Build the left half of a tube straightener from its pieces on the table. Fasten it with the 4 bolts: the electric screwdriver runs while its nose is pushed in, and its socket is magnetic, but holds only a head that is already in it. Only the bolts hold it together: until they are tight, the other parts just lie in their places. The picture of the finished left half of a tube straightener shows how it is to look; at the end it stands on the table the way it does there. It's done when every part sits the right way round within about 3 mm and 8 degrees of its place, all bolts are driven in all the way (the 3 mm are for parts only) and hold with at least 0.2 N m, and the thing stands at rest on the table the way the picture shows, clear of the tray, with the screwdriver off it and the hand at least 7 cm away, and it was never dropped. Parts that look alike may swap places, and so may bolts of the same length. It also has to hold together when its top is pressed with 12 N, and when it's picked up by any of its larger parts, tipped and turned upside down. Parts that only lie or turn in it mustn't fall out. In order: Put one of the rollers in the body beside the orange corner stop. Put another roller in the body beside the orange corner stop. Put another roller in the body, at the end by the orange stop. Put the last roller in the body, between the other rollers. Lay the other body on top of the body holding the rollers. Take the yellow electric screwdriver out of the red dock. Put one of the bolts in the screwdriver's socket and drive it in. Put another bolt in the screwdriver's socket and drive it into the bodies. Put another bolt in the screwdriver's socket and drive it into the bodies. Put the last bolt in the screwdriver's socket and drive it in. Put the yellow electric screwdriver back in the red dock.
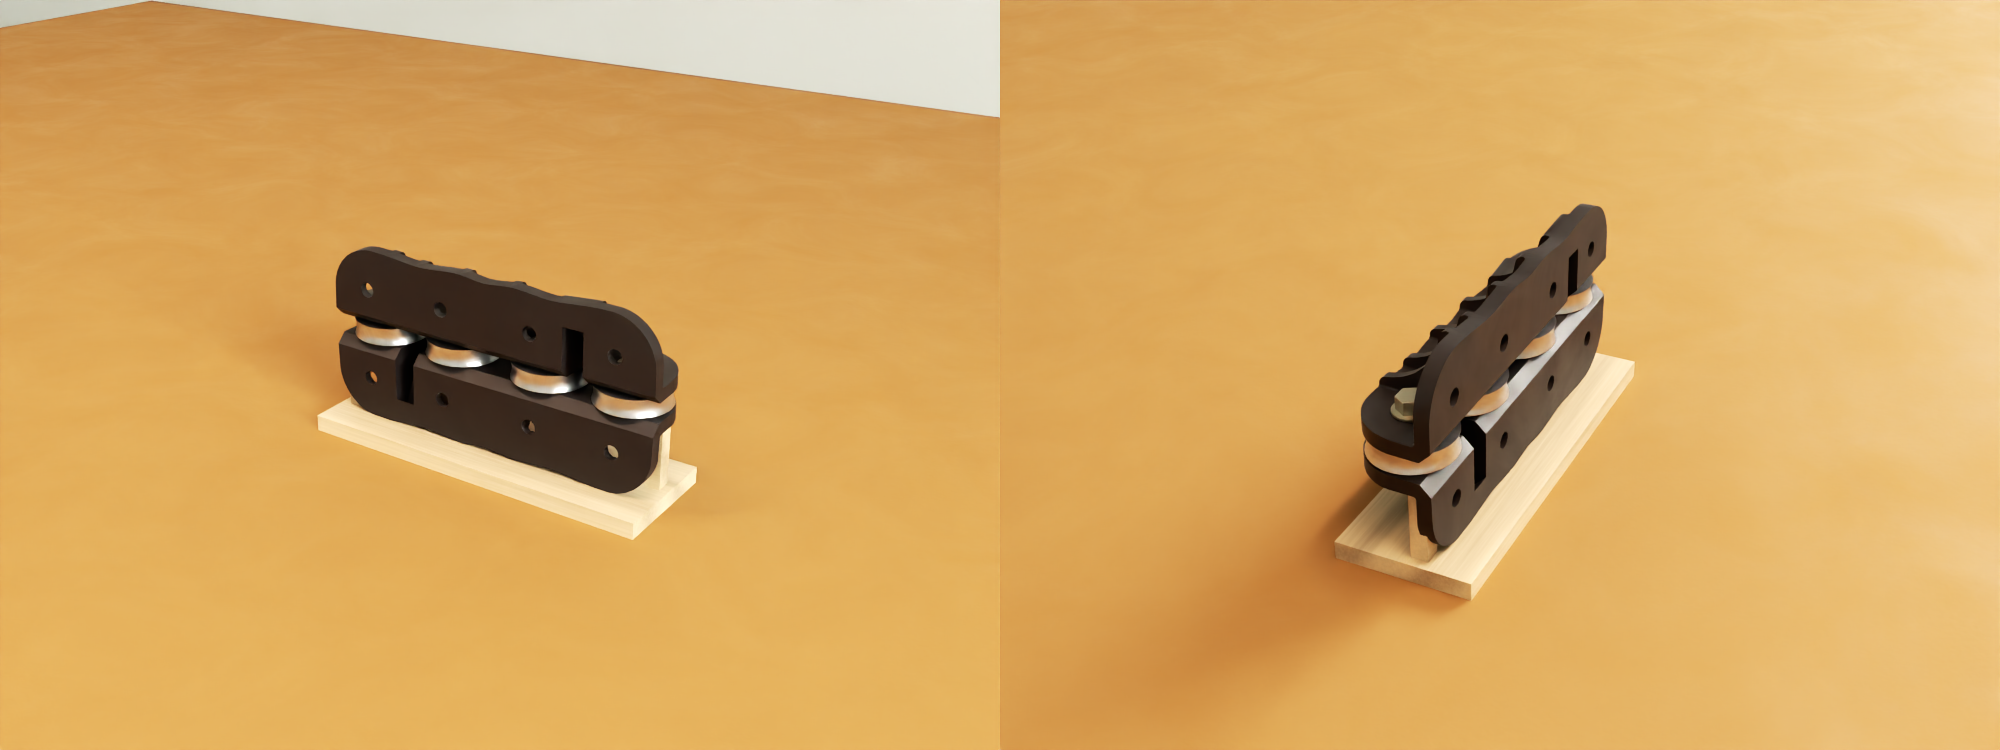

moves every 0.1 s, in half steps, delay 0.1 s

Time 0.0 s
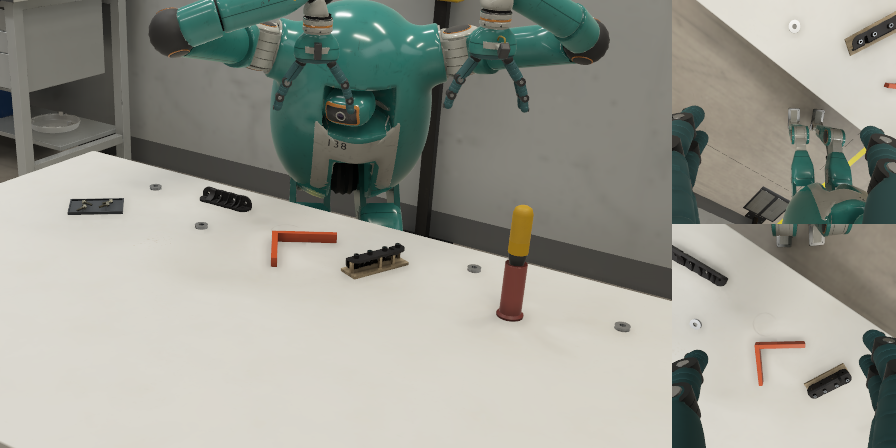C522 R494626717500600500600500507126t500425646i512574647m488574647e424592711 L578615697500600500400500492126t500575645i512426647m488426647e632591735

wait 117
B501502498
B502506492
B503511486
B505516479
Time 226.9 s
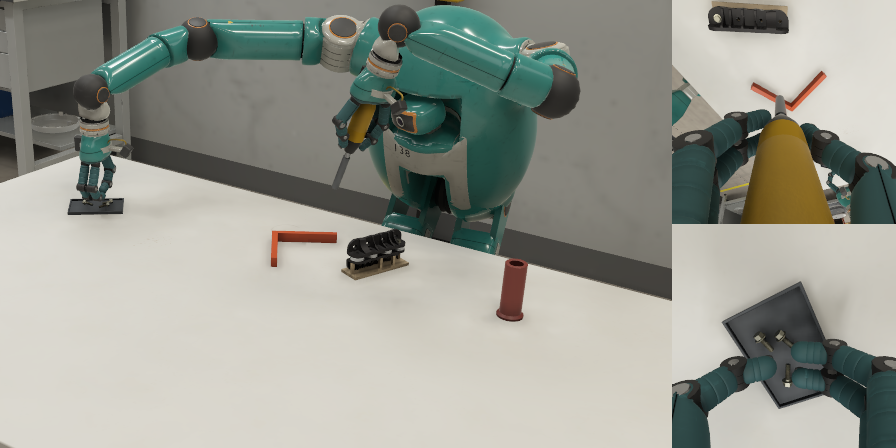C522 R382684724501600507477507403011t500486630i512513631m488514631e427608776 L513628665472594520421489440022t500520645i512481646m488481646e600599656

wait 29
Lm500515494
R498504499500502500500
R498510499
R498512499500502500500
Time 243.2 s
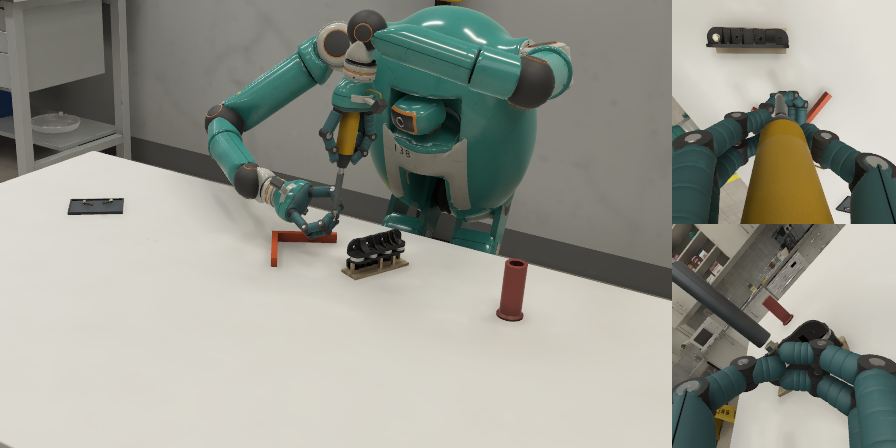C522 R508670672576506436450568447000t500493629i512505630m488503629e442658781 L509637670487599499418489444022t500520645i512481646m488481646e589596659

L502500501
hold
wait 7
L501498498502498501500
L503500500
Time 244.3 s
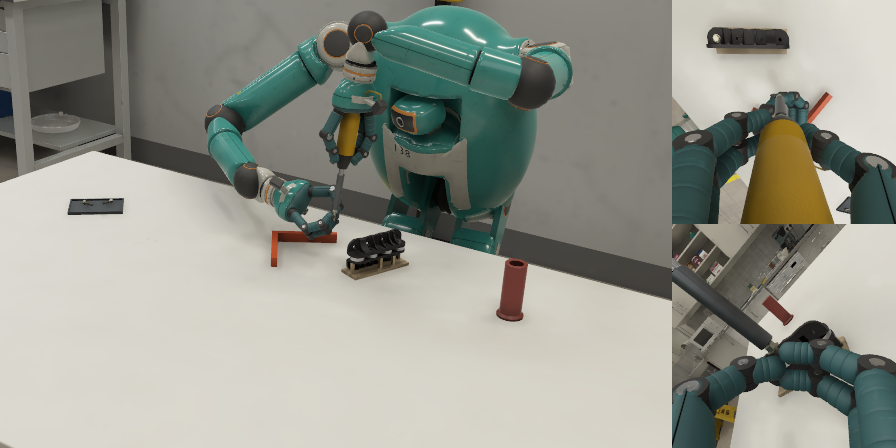C522 R508670672576506436450568447000t500493629i512505630m488503629e442658781 L509637670487599499418489444022t500520645i512481646m488481646e589596659

hold
hold
L500498500
L500500500
L501502498
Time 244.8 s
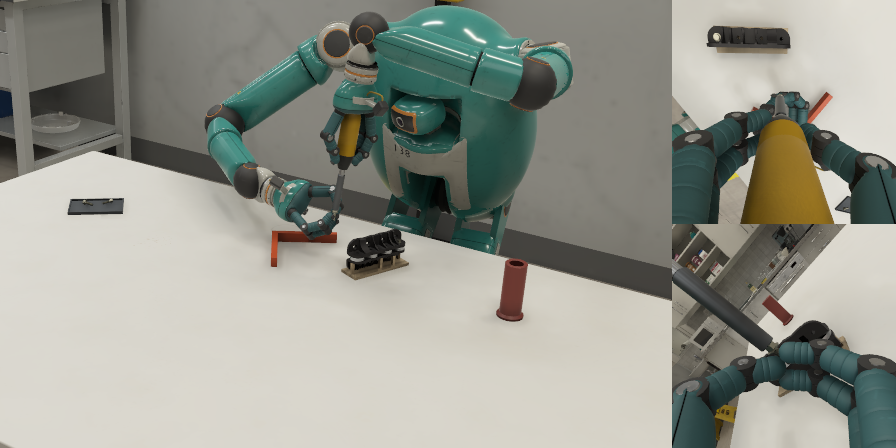C522 R508670672576506436450568447000t500493629i512505630m488503629e442658781 L510637670487599500418489443022t500520645i512481646m488481646e589596659

hold
L500500500
L500498500
R500500500
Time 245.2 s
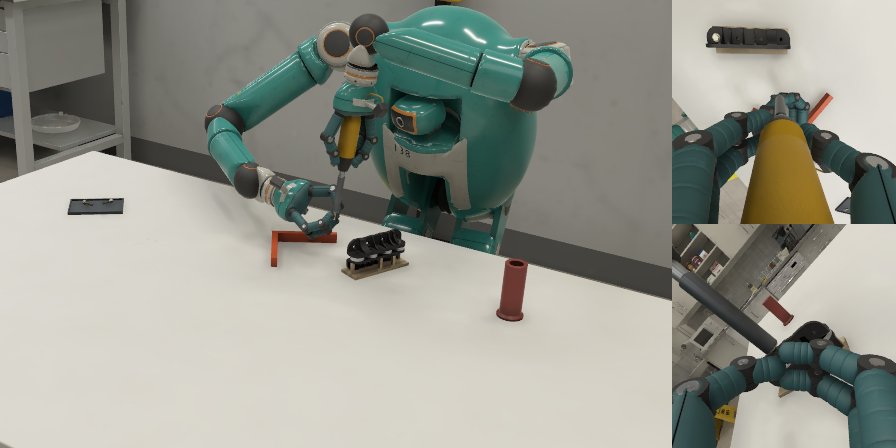C522 R508670672576506436450568447000t500493629i512505630m488503629e442658781 L510638670487599500418489443022t500520645i512481646m488481646e590597659

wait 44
Ri500498499
Rt500501500i500499500
Rt500499500i500501500m500501500
Rt500498500i500502500m500502500
Rt500496500i500504500m500504500
Rt500495500i500505500m500505500
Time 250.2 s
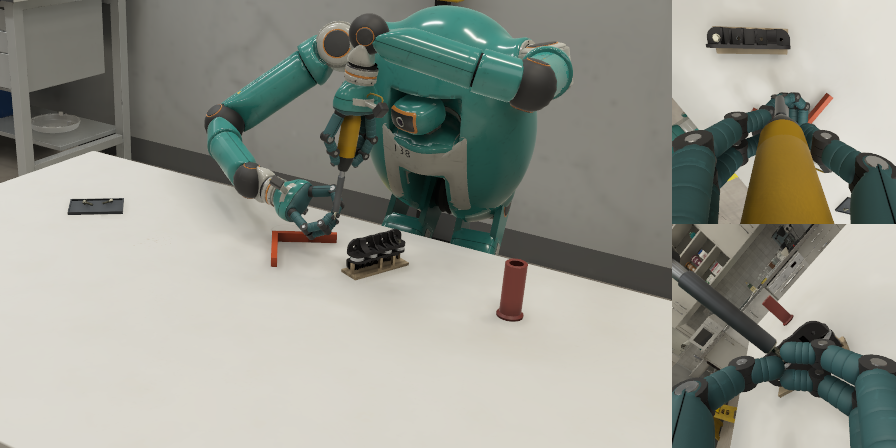C522 R508670672576506436450568447000t500491629i512507631m488505629e442657781 L510638670487599500418489443022t500520645i512481646m488481646e590597659

Rt500489500i500512500m500513501
Rt500491500i500511500m500512501
hold
hold
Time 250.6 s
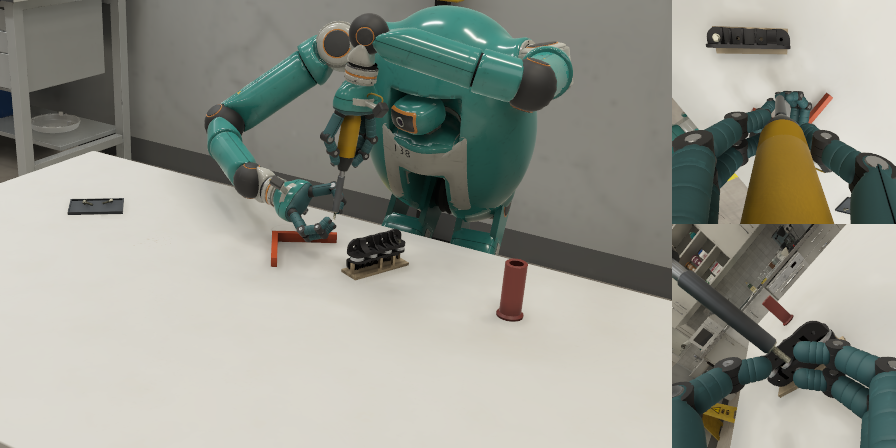C522 R508670672576506436450568447020t500481629i512518631m488517630e442657781 L510638670487599500418489443022t500520645i512481646m488481646e590597659

Rm500502500
hold
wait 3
L502492501
L502486501
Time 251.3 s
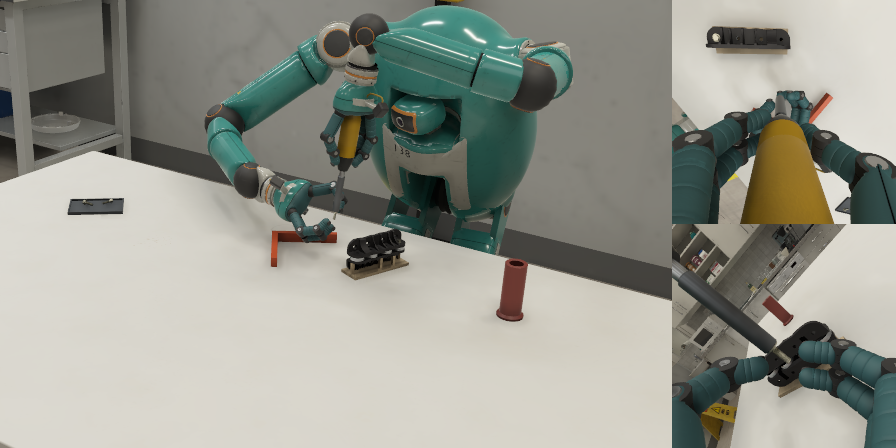C522 R508670672576506436450568447022t500480629i512519631m488519630e442658781 L510637670487599500418489443022t500520645i512481646m488481646e590596659

L504480495498500499500
L509478486
L516484467499498494500
L524496448498498490500
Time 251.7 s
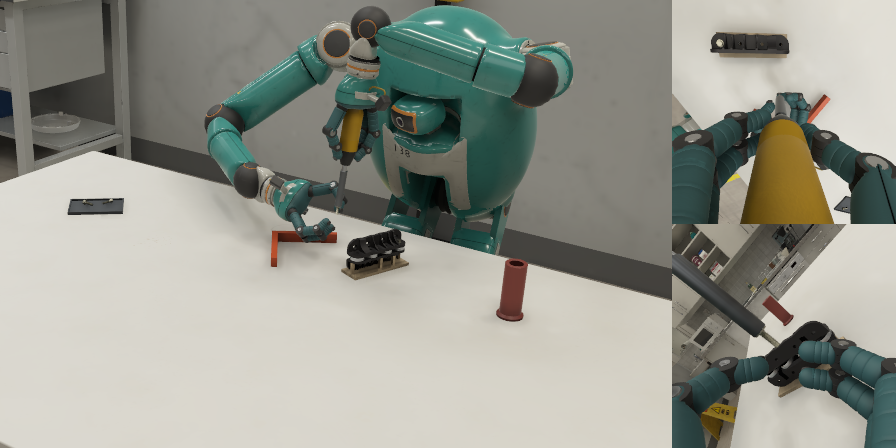C522 R508669672576506436450568447022t500480629i512519631m488519630e442657781 L512634667489599499419490443022t500520645i512481646m488481646e591594659

L530510437497498487500
L530520437497498487500
L521532455498498490500
L508538478
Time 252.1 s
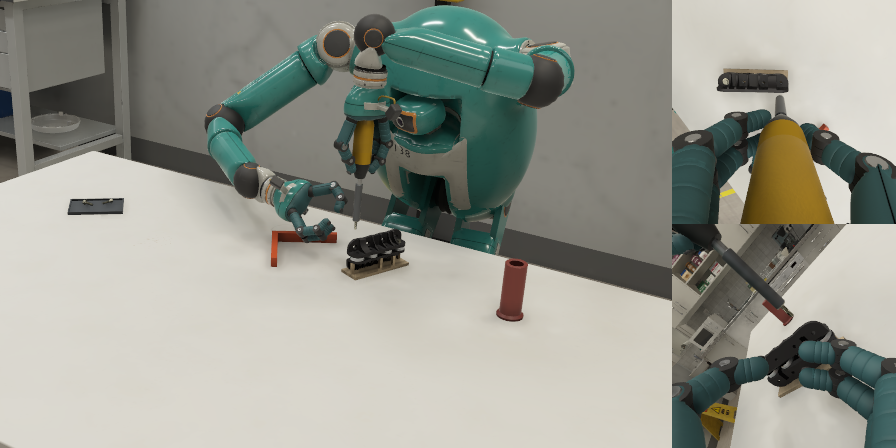C522 R508670672576506436450568447022t500480629i512519631m488519630e442657781 L518638654497600497419496442022t500520645i512481646m488481646e593595658

L501534493
L501522498
L502512501
L502506501
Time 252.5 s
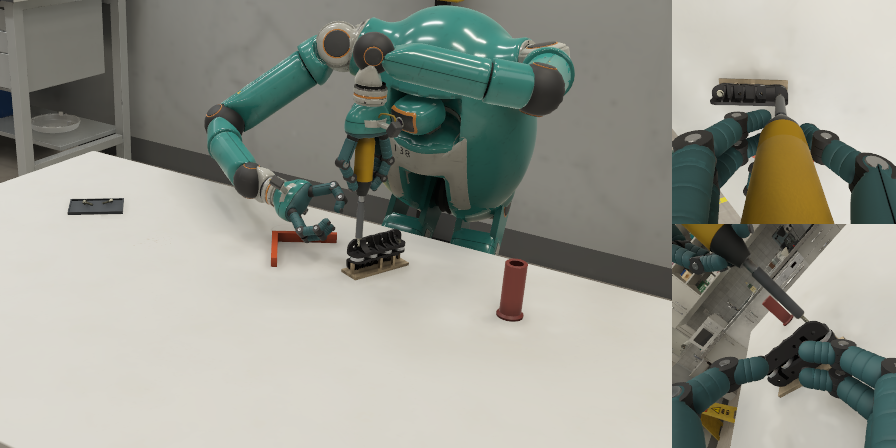C522 R508669672576506436450568447022t500480629i512519631m488519630e442657781 L518644653497600497419496442022t500520645i512481646m488481646e593598658

L500504500
hold
L499500502
hold
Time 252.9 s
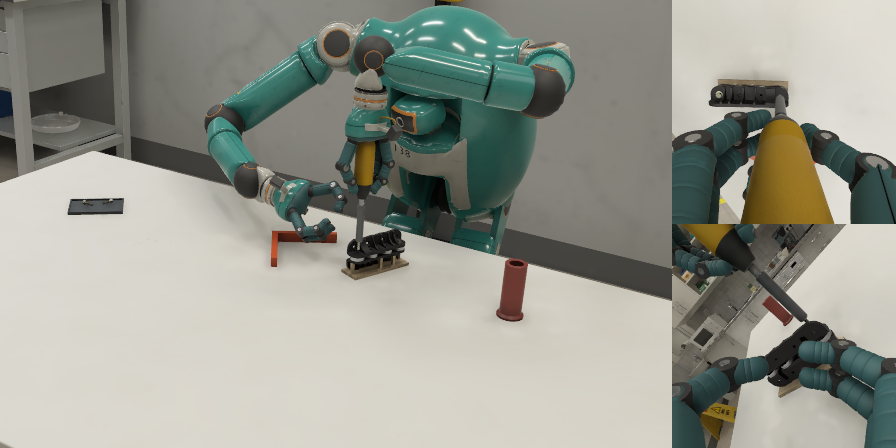C522 R508670672576506436450568447022t500480629i512519631m488519630e442657781 L518645653497600497419496442022t500520645i512481646m488481646e593599658

hold
hold
hold
hold
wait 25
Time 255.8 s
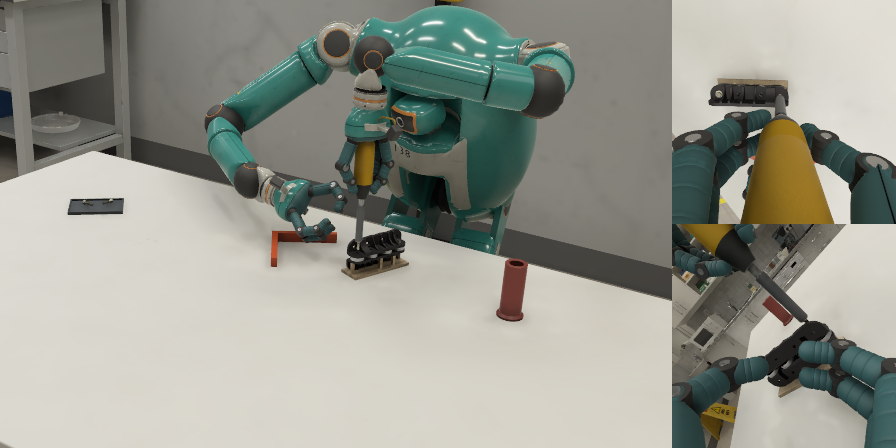C522 R508670672576506436450568447022t500480629i512519631m488519630e442657781 L518645654497600497419496442022t500520645i512481646m488481646e593599658

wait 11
L500502500
L499504502
hold
L499500502
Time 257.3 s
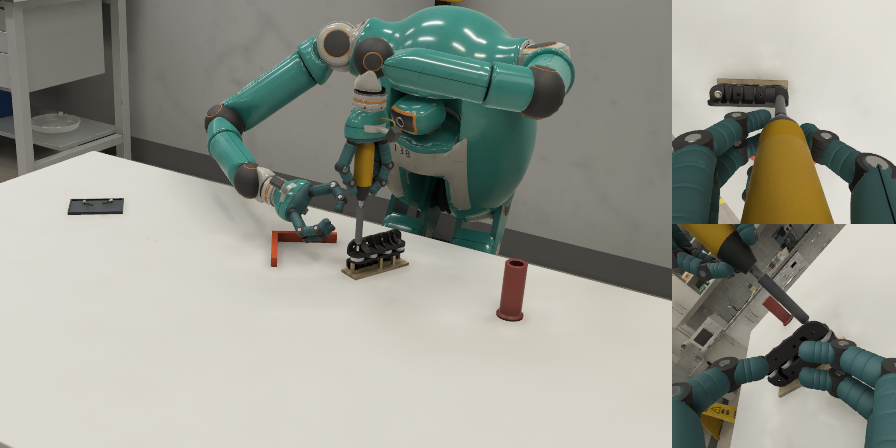C522 R508670672576506436450568447022t500480629i512519631m488519630e442657781 L518646654497600497419496442022t500520645i512481646m488481646e593599658

L500502500
hold
hold
hold
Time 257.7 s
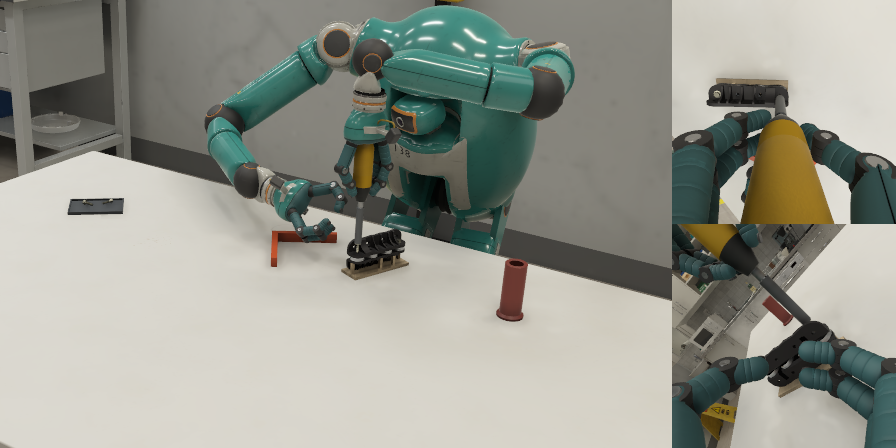C522 R508670672576506436450568447022t500480629i512519631m488519630e442657781 L518646654497600497419496442022t500520645i512481646m488481646e593600658

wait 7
L500500500
L500502500500498500500
hold
L502502501
L502504501
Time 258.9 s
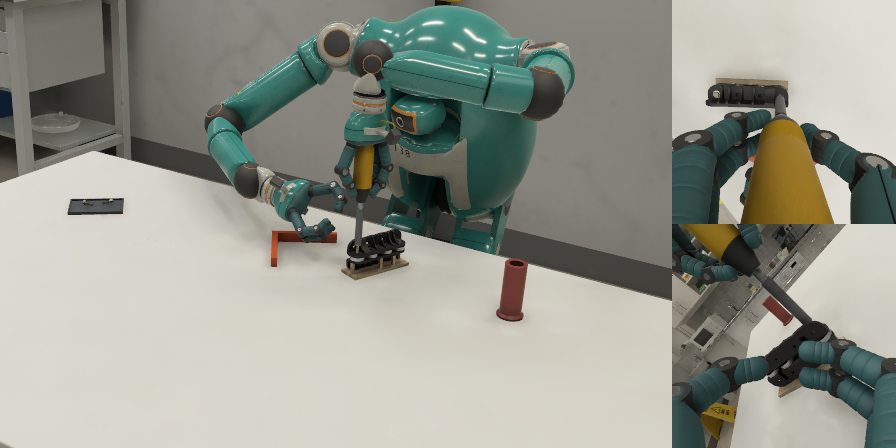C522 R508670672576506436450568447022t500480629i512519631m488519630e442657781 L518647654497600497419496441022t500520645i512481646m488481646e593600657

L500506500
L500506500
L500504500
L500504500
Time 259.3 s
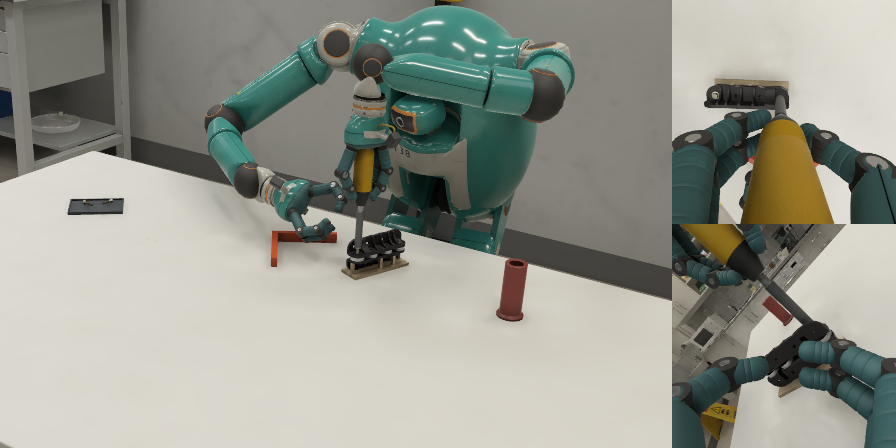C522 R508670672576506436450568447022t500480629i512519631m488519630e442657781 L518649654497600497419496441022t500520645i512482646m488481646e594601657

L500504500
L502504501
hold
L500498500
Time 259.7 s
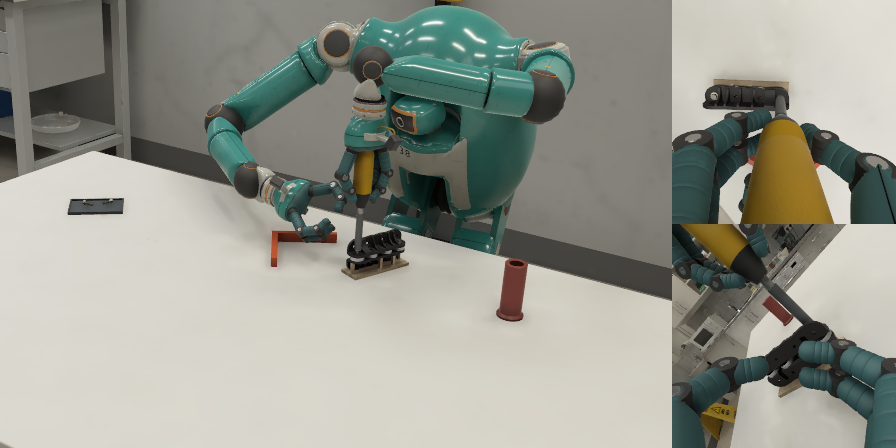C522 R508669672576506436450568447022t500480629i512519631m488519630e442657781 L518649654497600497419496441022t500520645i512482646m488481646e594601657

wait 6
Lt500482492
L500502500t500486494i500509497m500512496
L500508500t500488495i500507497m500510496
L500512500t500490496i500506498m500509497
L500514500i500505498m500508497
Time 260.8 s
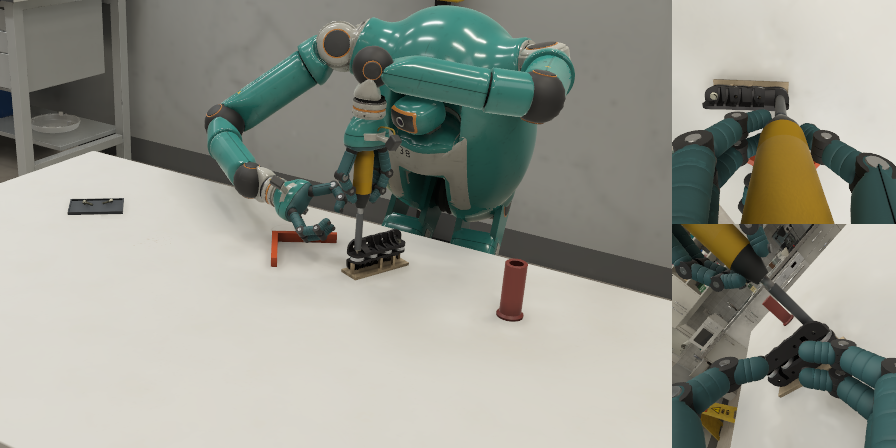C522 R508669672576506436450568447022t500480629i512519631m488519630e442657781 L518650654497600497419496441022t500520645i512481646m488480646e594602657

L501512498t500491497i500505499
L501512498t500492497m500507498
L501512498i500504499
L500514500
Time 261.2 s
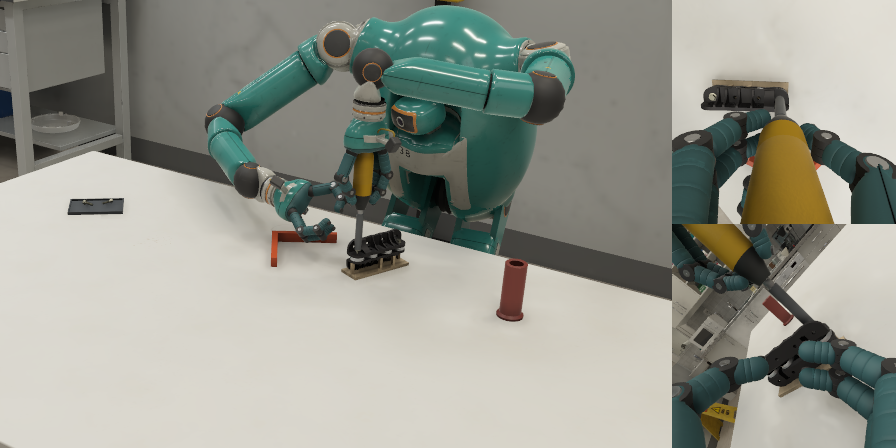C522 R508669672576506436450568447022t500480629i512519631m488519630e442658781 L518650654497600497419496441023t500521645i512481647m488480646e594602657

L500514500t500493498
hold
L501514498m500507498
L501516498
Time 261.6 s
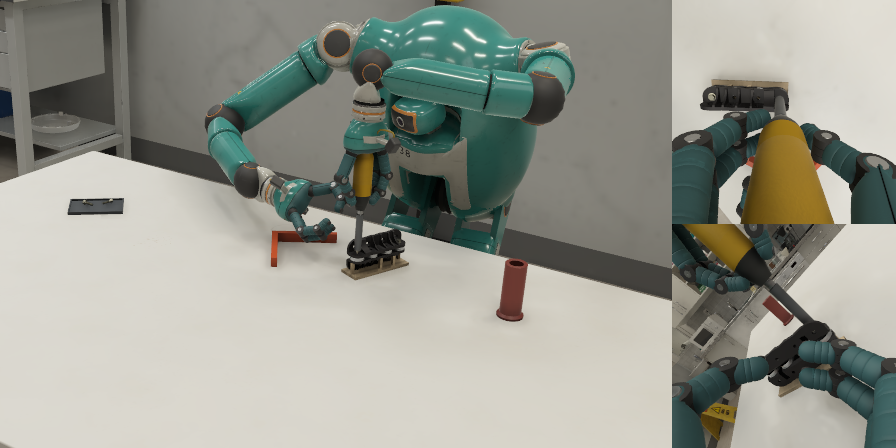C522 R508669672576506436450568447022t500480629i512519631m488519630e442658781 L518651654497600497419496441023t500521645i512481647m488480646e593602657

hold
hold
hold
hold
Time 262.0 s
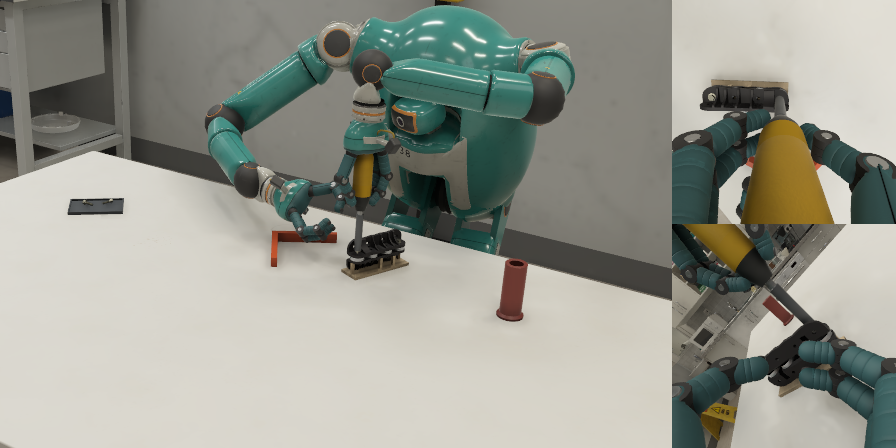C522 R508669672576506436450568447022t500480629i512519631m488519630e442658781 L518651654497600497419496441023t500521645i512481647m488480646e594602657

hold
hold
L501516498t500488495i500508497m500511496
L501522498t500482492i500513495m500515494
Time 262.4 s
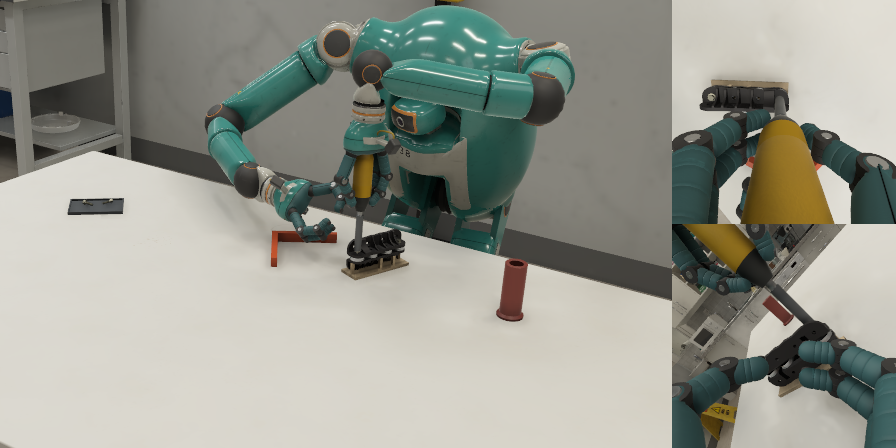C522 R508669672576506436450568447022t500480629i512519631m488519630e442658781 L518651654497600497419496441023t500520645i512481646m488480646e594602657

L501526498
L501528498t500482493i500513496m500516495
L501530498i500514495m500515495
L501532498
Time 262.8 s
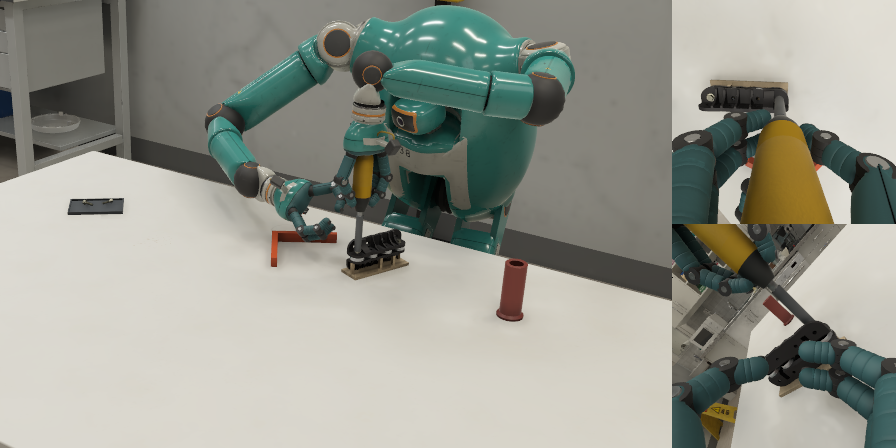C522 R508669672576506436450568447022t500480629i512519631m488519630e442657781 L518652654497600496419495441021t500519645i512481646m488480646e593603657

L501534498
hold
hold
hold
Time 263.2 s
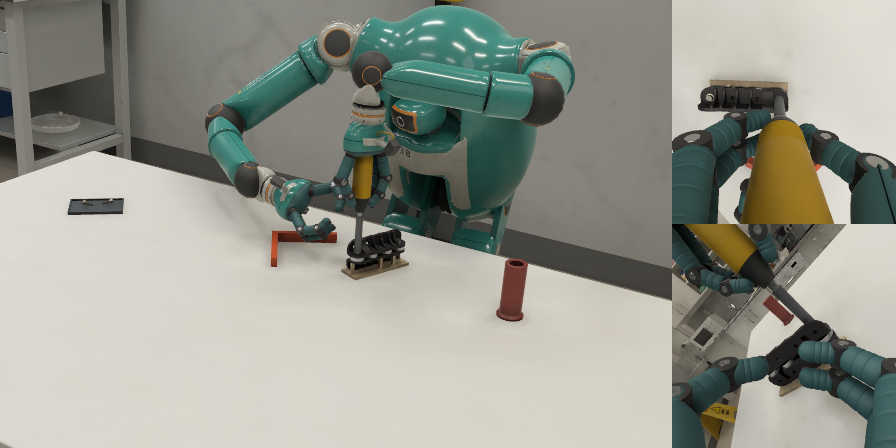C522 R508669672576506436450568447022t500480629i512519631m488519630e442658781 L517652654497600496419495441021t500519645i512481646m488480646e593603657

L501534498
hold
hold
hold
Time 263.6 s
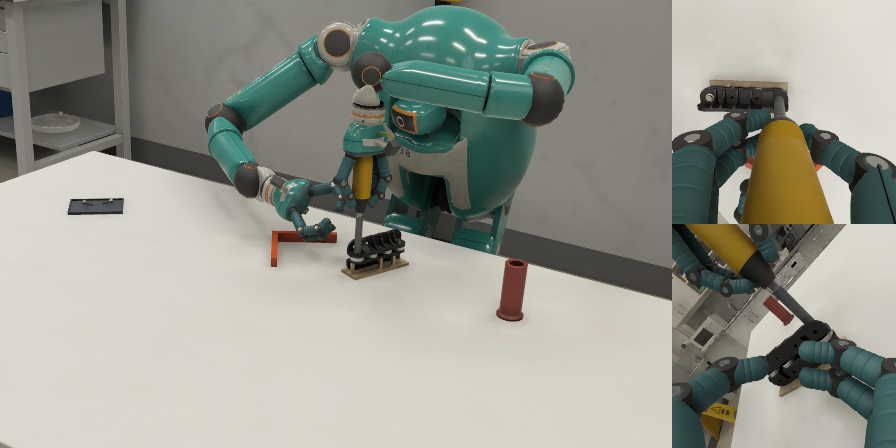C522 R508669672576506436450568447022t500480629i512519631m488519630e442658781 L517652654497600496419495441021t500519645i512481646m488480646e593603657

L503534497
hold
hold
L501534498
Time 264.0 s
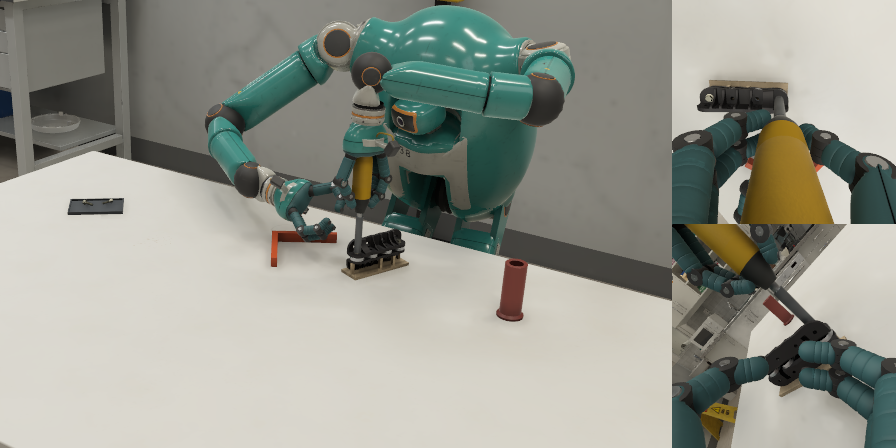C522 R508669672576506436450568447022t500480629i512519631m488519630e442658781 L517652654497600496419495441021t500519645i512481646m488480646e593603657

hold
hold
hold
hold
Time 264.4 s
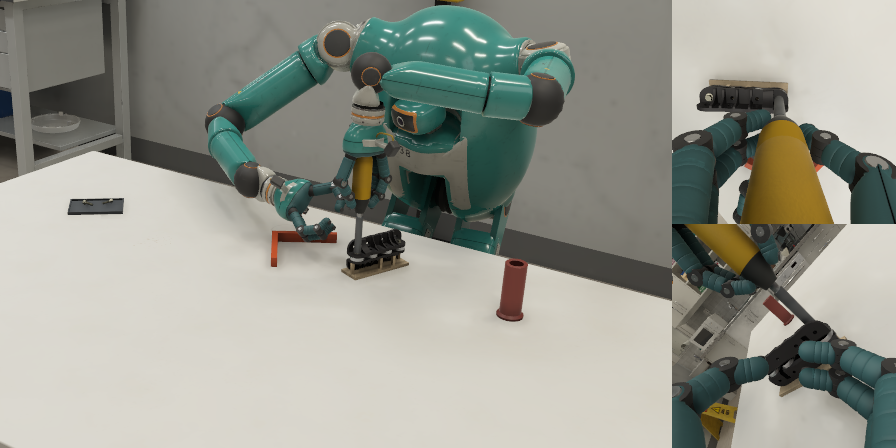C522 R508669672576506436450568447022t500480629i512519631m488519630e442658781 L517652654497600496419495441021t500519645i512481646m488480646e593603657

hold
Le503534500
hold
hold
hold
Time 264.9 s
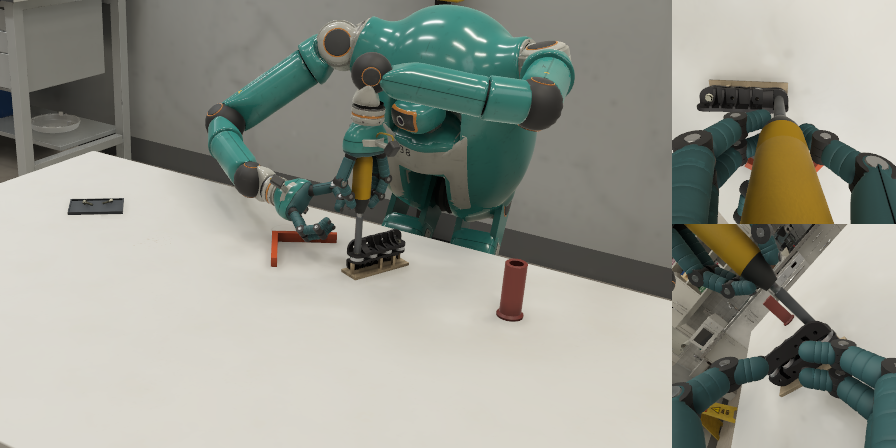C522 R508669672576506436450568447022t500480629i512519631m488519630e442657781 L517652654497600496419495441021t500519645i512481646m488480646e593605657

hold
hold
hold
hold
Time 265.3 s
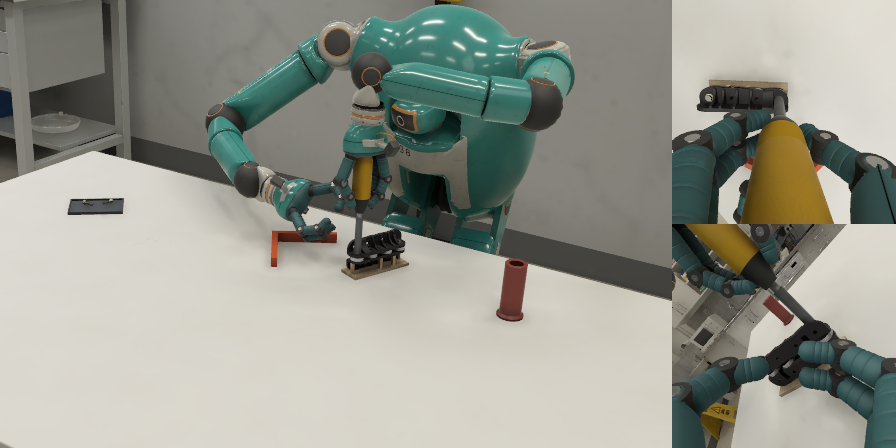C522 R508669672576506436450568447022t500480629i512519631m488519630e442657781 L517652654497600496419495441021t500519645i512481646m488480646e593605657

hold
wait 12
Rt500498500i500502500m500502500
R499500494499500504500t500490501i500511500m500511500 L503532497
R499498489497502513500t500485505i500519508m500519508 L503528497
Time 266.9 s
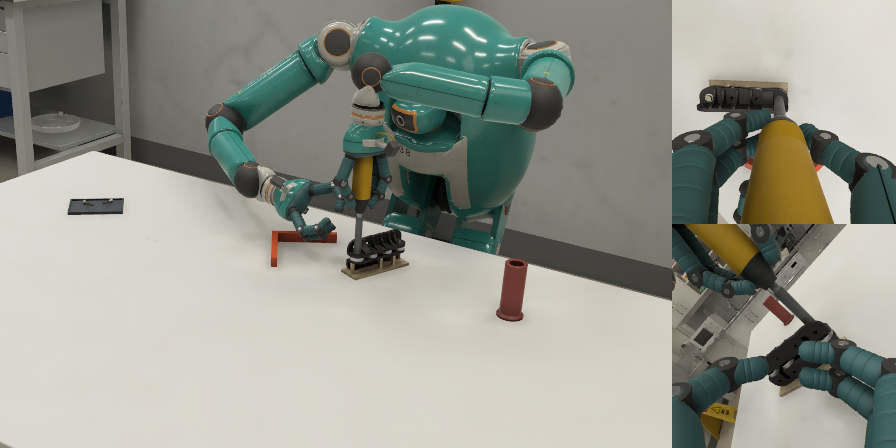C522 R508669672576506436449568447024t500479629i512520631m488520630e442657781 L517652654497600496419495441021t500519645i512481646m488480646e593605657

R500492477493502528500t500482512i500520514m500520514 L503524497
R500486469487502541500t500477514i500522513m500522513 L503522497t500482492
R501484467485504544500t500471510i500526508m500526508
R501486473487504541500t500470505i500529504m500529504
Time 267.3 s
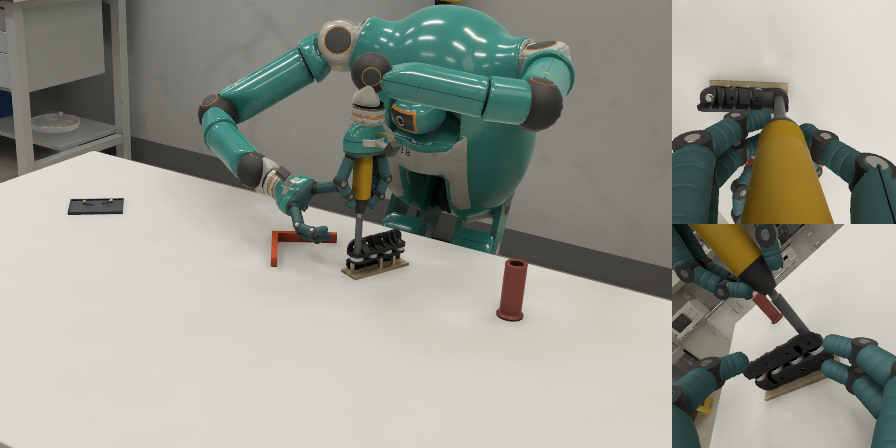C522 R508667667572519433435550443074t500454643i512546645m488546644e436645773 L517652653497600496419495441021t500519645i512481646m488480646e593605657

R503486474490504538500t500476501i500522501m500523501
R503486474491502534500i500514500m500514500
R503490477492502529500t500494499i500505499
R501496480491502527500t500498500
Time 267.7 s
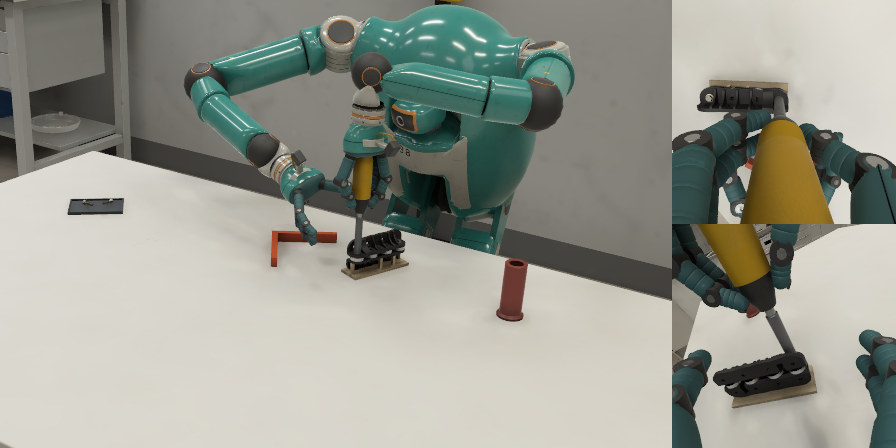C522 R509664661563532429422524442126t500426645i512574647m488574647e432621761 L517652653497600497419495441021t500519645i512481646m488480646e593605657

R498496477491502527500
R497500475494502526500
R498506470496504525500
R497510469496504520500
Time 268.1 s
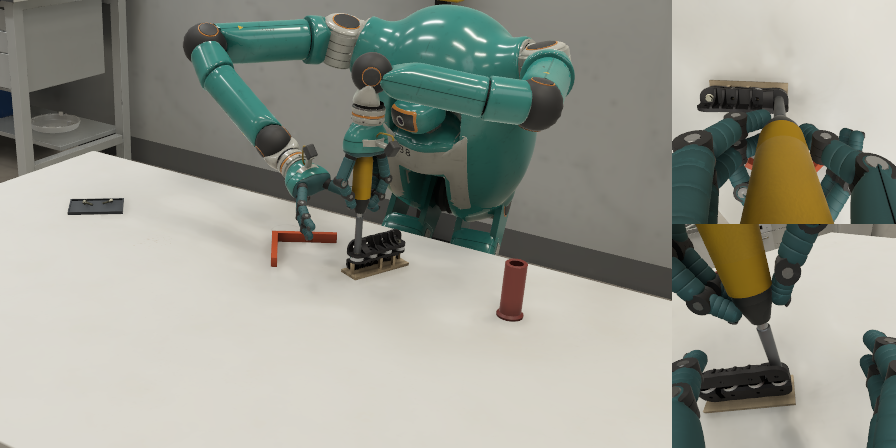C522 R509663657556538426419508442126t500425645i512574646m488574647e437600748 L518652653497600497419495441021t500519645i512481646m488480646e593605657

R498512477497502513500
R499510489
R501508496
hold
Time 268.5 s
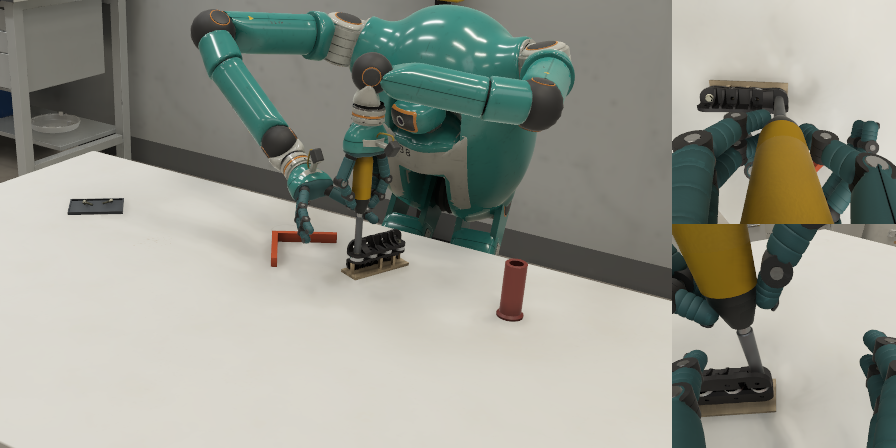C522 R509665653552540425418500443126t500425646i512574646m488574647e440597743 L517652653497600497419495441021t500519645i512481646m488480646e593605657

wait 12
L501520498
L501514498
L501508498
R498506499 L501502498
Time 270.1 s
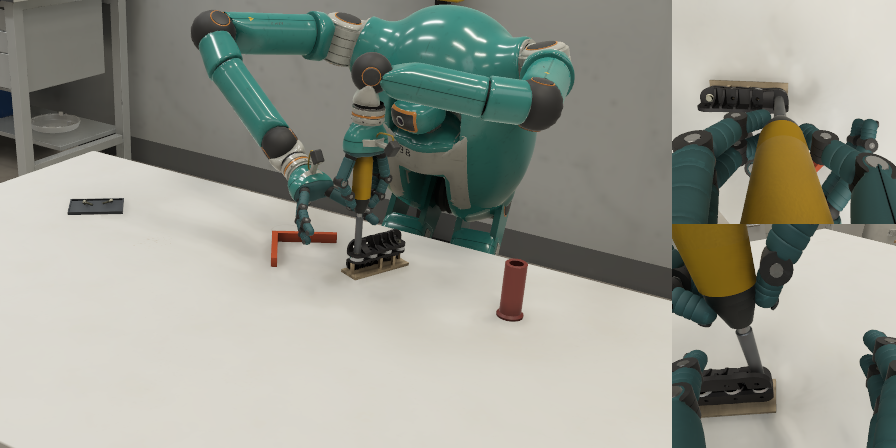C522 R509666653552540425418500443126t500425646i512574646m488574647e440597743 L517652653497600497419496441022t500520645i512481646m488480646e593605657

R498510499 L503496500
R500516500 L503498500
R500518500 L501500498
R502518501
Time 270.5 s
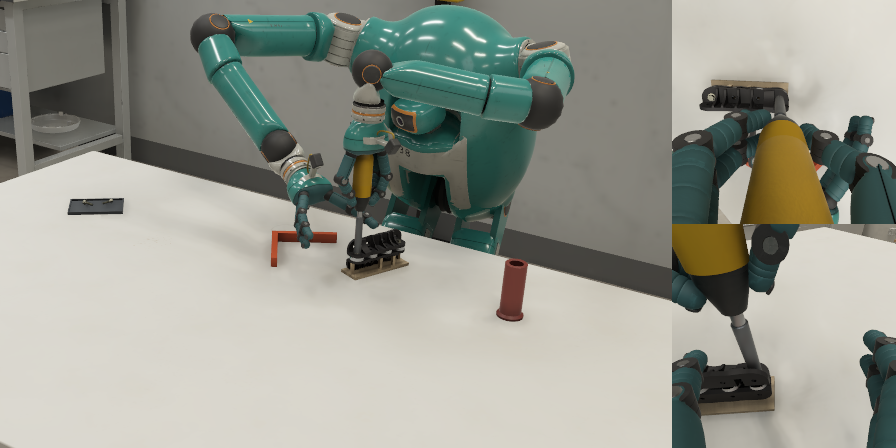C522 R509668653552540425418500443126t500425645i512574646m488574647e440600743 L518651653497600497419496441022t500520645i512481646m488480646e593604657

R502518501
R500518500
R498514499
R500512500
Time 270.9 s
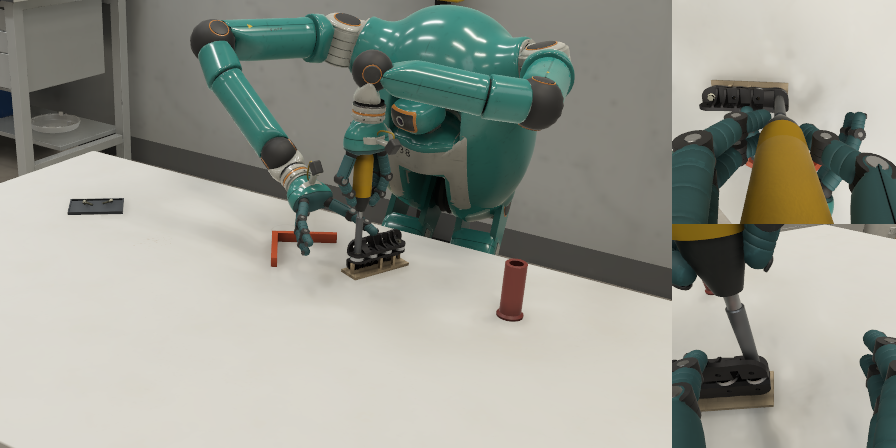C522 R509671653552540425418500443126t500424645i512574646m488574647e440602743 L518651653497600497419496441022t500520645i512481646m488480646e593604657

R500512500
hold
Rt500502500
hold
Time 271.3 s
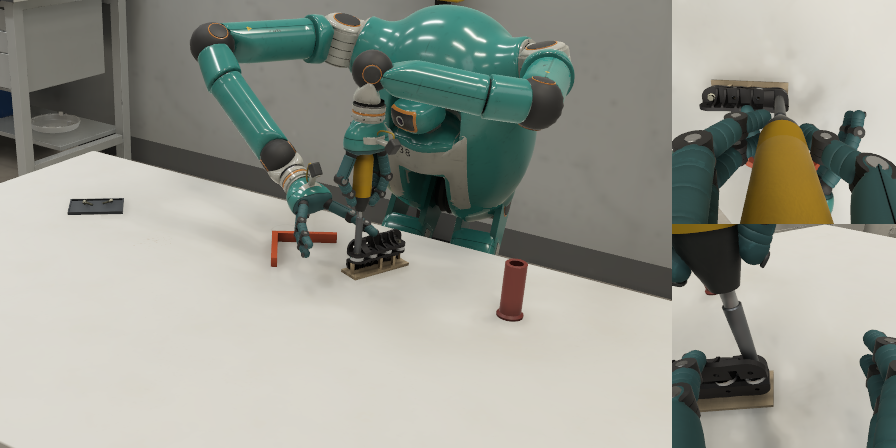C522 R509672653553540425418501443126t500424645i512574646m488574647e439604743 L518651653497600497419496441022t500520645i512481646m488480646e593604657

Rt500502501
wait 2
L501498498
Rt500503501 L501494498
L501486498
